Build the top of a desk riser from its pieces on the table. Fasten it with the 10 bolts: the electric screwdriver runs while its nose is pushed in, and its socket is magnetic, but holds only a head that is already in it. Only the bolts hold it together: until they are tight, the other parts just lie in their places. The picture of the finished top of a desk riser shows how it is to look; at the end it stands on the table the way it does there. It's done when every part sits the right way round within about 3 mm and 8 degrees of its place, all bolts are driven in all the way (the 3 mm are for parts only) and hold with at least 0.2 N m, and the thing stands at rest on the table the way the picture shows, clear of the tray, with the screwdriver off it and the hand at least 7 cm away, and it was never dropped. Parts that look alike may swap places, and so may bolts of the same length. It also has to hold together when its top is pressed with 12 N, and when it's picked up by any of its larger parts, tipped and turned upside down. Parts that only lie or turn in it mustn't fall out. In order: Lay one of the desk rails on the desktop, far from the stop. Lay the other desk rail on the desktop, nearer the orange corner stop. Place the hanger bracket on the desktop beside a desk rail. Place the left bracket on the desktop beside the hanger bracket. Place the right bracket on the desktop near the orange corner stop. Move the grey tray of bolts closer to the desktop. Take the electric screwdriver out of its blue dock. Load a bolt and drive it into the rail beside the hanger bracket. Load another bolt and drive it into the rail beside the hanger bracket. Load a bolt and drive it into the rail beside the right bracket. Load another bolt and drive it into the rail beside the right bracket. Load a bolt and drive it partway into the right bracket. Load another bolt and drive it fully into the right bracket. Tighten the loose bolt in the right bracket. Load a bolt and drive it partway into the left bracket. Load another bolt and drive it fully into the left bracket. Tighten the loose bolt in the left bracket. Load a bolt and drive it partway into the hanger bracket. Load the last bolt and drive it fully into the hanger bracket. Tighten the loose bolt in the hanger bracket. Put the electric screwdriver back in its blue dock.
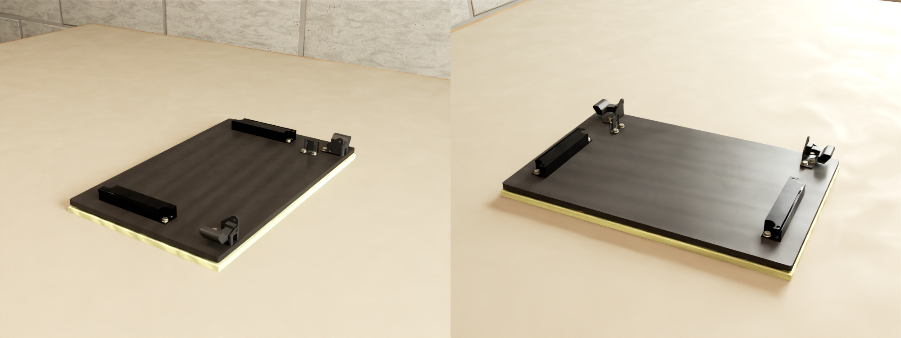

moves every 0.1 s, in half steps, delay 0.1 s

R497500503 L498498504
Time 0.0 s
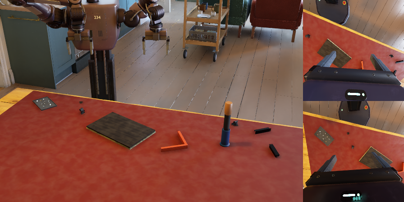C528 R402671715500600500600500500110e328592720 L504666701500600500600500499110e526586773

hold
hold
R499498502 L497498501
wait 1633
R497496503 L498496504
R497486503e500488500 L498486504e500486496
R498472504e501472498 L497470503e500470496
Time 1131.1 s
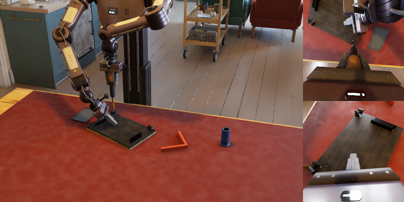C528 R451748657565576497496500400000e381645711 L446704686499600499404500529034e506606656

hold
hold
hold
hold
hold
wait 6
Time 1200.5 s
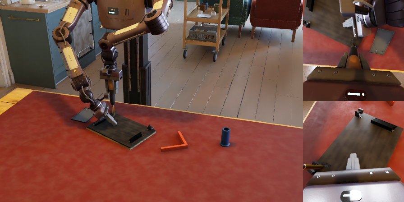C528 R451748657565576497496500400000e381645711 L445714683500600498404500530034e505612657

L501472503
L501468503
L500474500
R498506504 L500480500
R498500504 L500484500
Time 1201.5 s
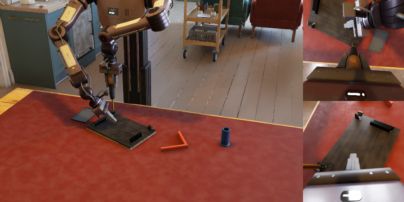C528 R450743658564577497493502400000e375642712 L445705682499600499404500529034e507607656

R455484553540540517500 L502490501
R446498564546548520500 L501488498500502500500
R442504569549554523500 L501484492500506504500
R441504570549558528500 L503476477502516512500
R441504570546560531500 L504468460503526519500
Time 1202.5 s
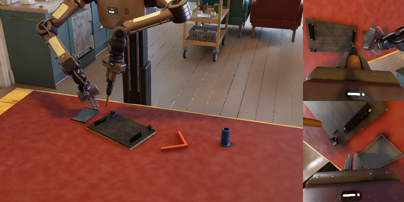C528 R420740691530594518409534476006e357641728 L446692665473596507427475563034e535598658

R441506566525560537500 L505458439494538530500
R449514557519550532500 L503472458495526522500
R462522542513540525500 L500482476496516514500
R477530527508524517500 L500490491497508507500
R487532514505512509500 L500494500
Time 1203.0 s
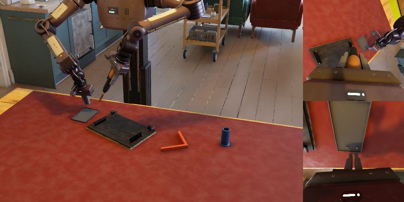C528 R406744707513595527405504530006e353642735 L447682650453587515457463582034e548596663

R497526507
R501516503
hold
hold
R501500503
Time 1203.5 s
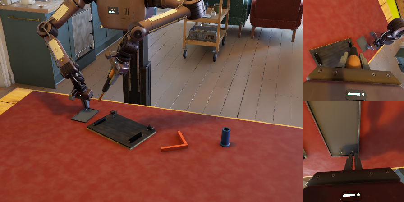C528 R404749708511595529406500535006e356644735 L447682650452586515459463583034e548596663

hold
hold
hold
hold
R499498502
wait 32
R501500503
R501504503
R501508503
R501510503
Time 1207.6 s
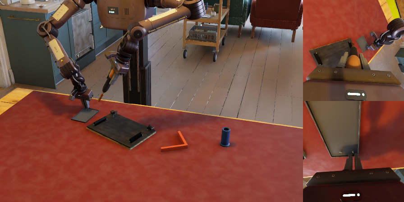C528 R404751709511595529406500535006e356644735 L447682650452586515459463583034e548596663

R501510503
hold
R502502501
R499502502500500500494
hold
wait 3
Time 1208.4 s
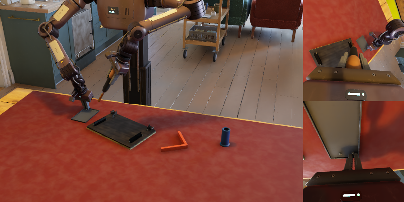C528 R404752709511595529406500535006e357645735 L447682650452586515459463583034e548596663

hold
hold
hold
hold
hold
hold
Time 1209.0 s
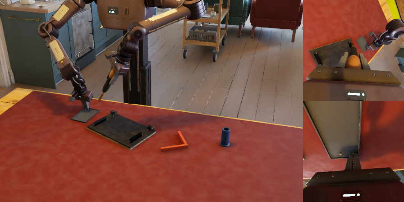C528 R404752709511595529406500535002e357645735 L447682650452586515459463583034e548596663

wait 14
R501496503
R501488503
R501476498498498499500
R503462493497494497500
R507452483492484492500
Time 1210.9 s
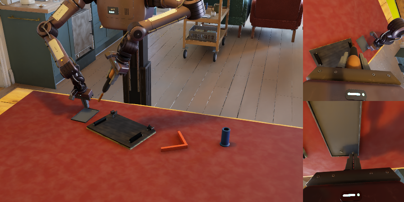C528 R405748708511595529406501534002e356644735 L447682650452586515459463583034e548596663

R512448468487470486500
R519450451481456479500
R524454434474442474500
R526458424468434473500
R529458423465434474500
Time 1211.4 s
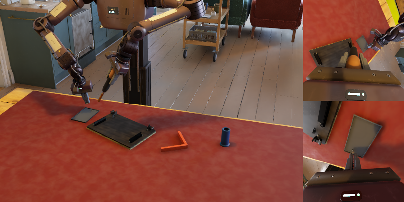C528 R409735695519597517402521493002e352638733 L447682650452586515459463583034e548596663

R529458423465434476500e495474476
R529460423461432479500 Le494494498
R529460423458432482500
R526458424456434485500
R527464429457438488500
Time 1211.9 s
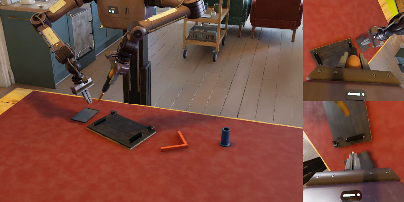C528 R417724673533594499434522428002e351631728 L447682650452586515459463583034e548595663

R528472436461446490500
R529484449468458493500
R528496464479472498500
R522504479487484499500
R515508491
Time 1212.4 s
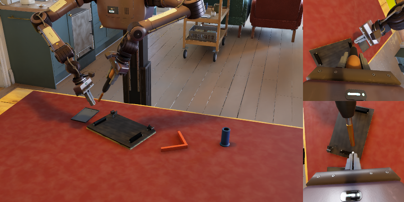C528 R424720658542590487469501405002e353628722 L447682650452586515459463583034e548595663

R507508499
hold
hold
hold
hold
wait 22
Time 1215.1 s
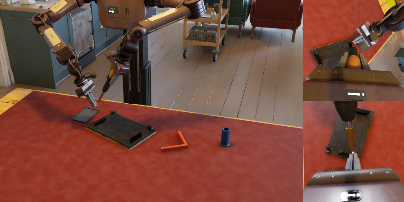C528 R426721657542590487470500404002e354629721 L447682650452586515459463583034e548595663

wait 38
L499498502
L498502504
L497506503
L494510504
L494510504
L494510504
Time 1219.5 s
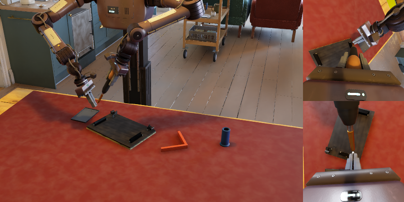C528 R426721657542590487470500404002e354629721 L446684650452586515459463583034e547596662

L496508505
L498504504
L499500502
hold
hold
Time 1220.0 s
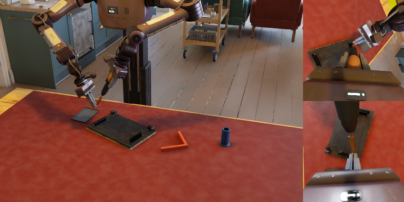C528 R426721657542590487470500404002e354629721 L445686650452586515459463583034e545598662

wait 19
L498498504
L498500504
L498500504
L498500504
L498500504500498500500
R501496503 L498500504504492500500
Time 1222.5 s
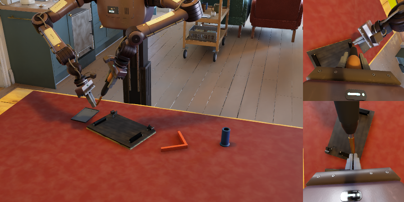C528 R426721657542590487470500405002e354629721 L445687650452586515459463583034e545598661

L498500504510484498500
L498500504513474495500
L498500504516468494500
L501500503518466495500
L501500503519464495500
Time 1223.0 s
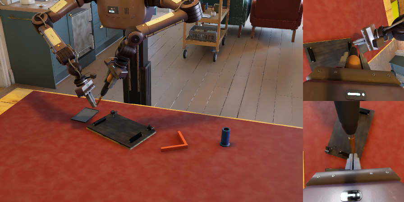C528 R425721657541590487470500404002e355629721 L444687650452587514443457570034e545599661

L500500504520464494500
L498500504518464493500
L498500504520464494500
L498500504519464495500
L498500504518464495500
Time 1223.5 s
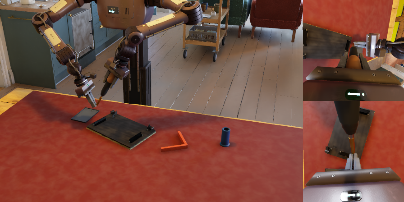C528 R426721657541590487470500404002e355629721 L445687650453587514421451537034e545602662

L498500504518464493500e493504497
L498500504520464494500
L498500504519464495500
L499500506518464495500
L500500504518464495500
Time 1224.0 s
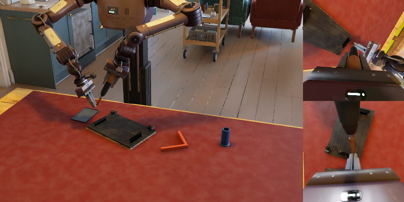C528 R425721657541590487470500404001e354629721 L445688650453587514412453499034e545604662

L498500504520464494500
L498500504520464494500
L498500504513474495500
L498500504505488498500
L498500504499502502500
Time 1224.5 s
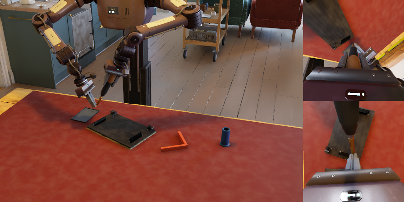C528 R425721657542590487470500404002e354629721 L445688650454588514415462463034e545606662

L498500504494512504500
L498500504492512503500
hold
hold
hold
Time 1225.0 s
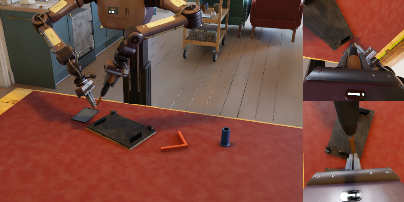C528 R425721657541590487470500405002e354629721 L445688650454588514414459469034e546606662

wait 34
L498498504
L501496503
L501494503
L504492502499504502500
L504488502495512502500
L504486500488522503500e497484497
L504486500480538506500
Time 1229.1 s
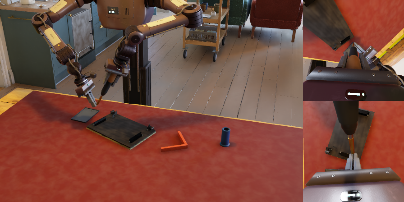C528 R426721657542590487470500404002e354629721 L445687650454588514413458474034e546605662

L506488502474552510500
L504488502467562512500
L504490500464568513500
R501502503 L504488502461570514500
L506490502461570514500e498478499
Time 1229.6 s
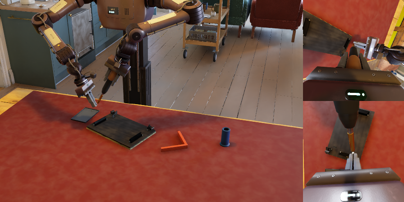C528 R426721657542590487470500404002e354629721 L447684649453587515421451537034e547600663

Re506498496 L504490502467564512500
R499498502 L504492502472554510500e494486498
Re499506497 L501494503479538508500
L500492500487524505500e496490498
Re499508497 L504498506495512502500
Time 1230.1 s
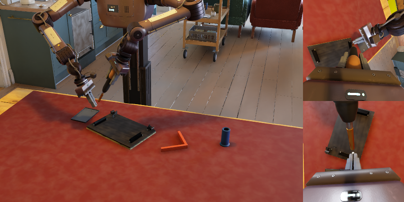C528 R426721656542590486470499404002e355628721 L447682649452586515454461580034e548597663

Le494494498
Re509494495
Le494504498
Re499506497 L501498503
Le493496497
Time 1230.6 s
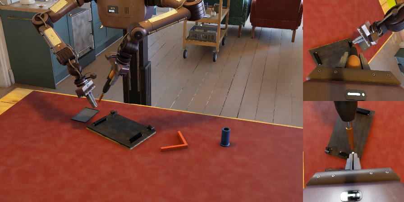C528 R426721657542590487470500404002e355628721 L447682650452586515458462583034e548597663

Re499508497
Le493494497
Re501508498
Le493494497
Re499508497
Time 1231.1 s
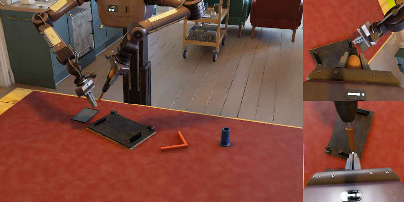C528 R426721656542590486470499404002e355628721 L447682649452586515458462583034e548597663

Le493494497
Re499508497
Le493494497
Re499506497
Le493494497
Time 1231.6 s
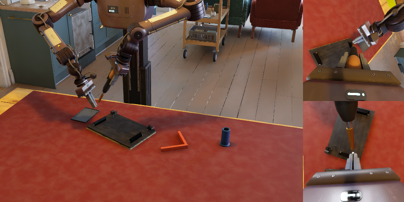C528 R426721657542590487470500404002e355629721 L447683650452586515458462583034e548597663

Re499508497
Le493494497
Re499508497
Le493494497
Re499508497
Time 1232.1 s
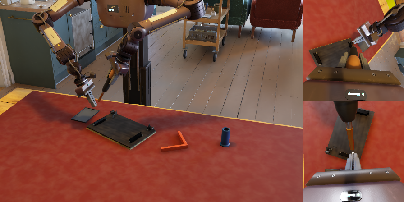C528 R426721656542590486470499404002e355628721 L447682649452586515458462583034e548597663

Le493494497
Re499508497
Le493494497
Re499506497
Le494494498
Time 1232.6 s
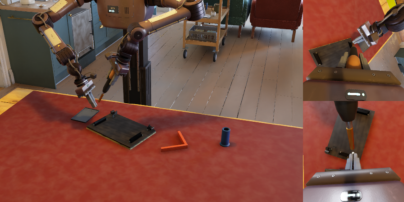C528 R426721657542590487470500404002e355629721 L447683650452586515458462583034e548597663

Re499508497
Le493494497
Re501506498
Le493496497
hold
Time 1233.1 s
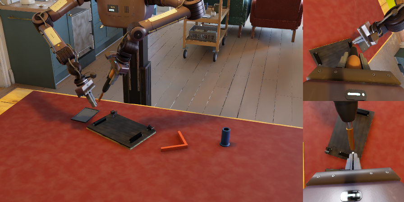C528 R426721657542590487470500404002e355628721 L447683649452586515458462583034e548597663

hold
hold
hold
hold
hold
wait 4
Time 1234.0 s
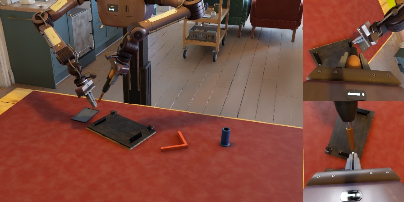C528 R426721657542590487470500404002e355628721 L447682649452586515458462583034e548596663

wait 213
L499498502
L499500502
L497504503
L494508504
L494512504
L494512504
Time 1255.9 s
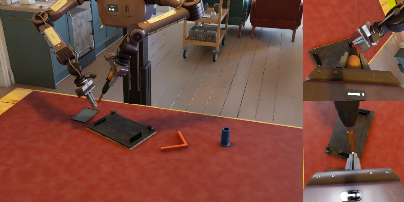C528 R426721657542590487470500404002e355628721 L446684650452586515458462583034e547597662

L494508504
R499496502 L496504505
L498502504
hold
hold
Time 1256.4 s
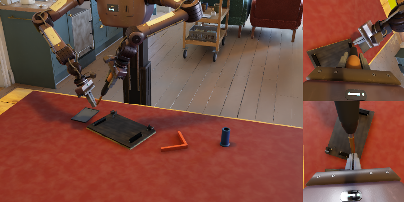C528 R426721657542590487470500404002e355627721 L445687650452586515458462583034e545598662

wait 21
L498496504
L498498504
L498498504
L499500502
L499500502501496498500
L498500504505490498500
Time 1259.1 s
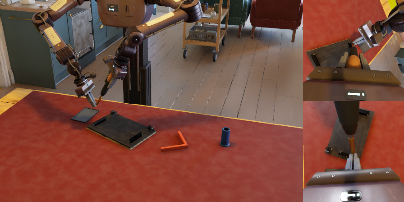C528 R426721657542590487470500404002e355627721 L444687650452586515458462583034e545599661

L498498504511478496500
L500498504516468494500
L500498504519464495500
L498498504519462495500
L499498502520462494500
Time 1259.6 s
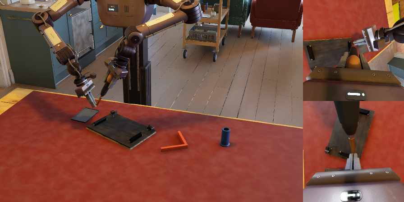C528 R425721657542590487470500404002e355627721 L444687650453587514439456566034e545600662

L499498502520462494500
L499498502520462494500
L500500504520462494500
L500500504520462494500
L500498504520462494500
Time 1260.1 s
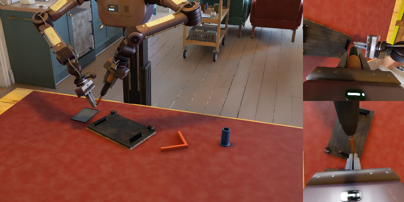C528 R426721657542590487470500404002e355627721 L444687650453587514418451530034e545603662

L499498502520462494500e494504498
L499498502520462494500
L501496503518462493500
R500498504 L501496503518464493500
L501498503520462494500
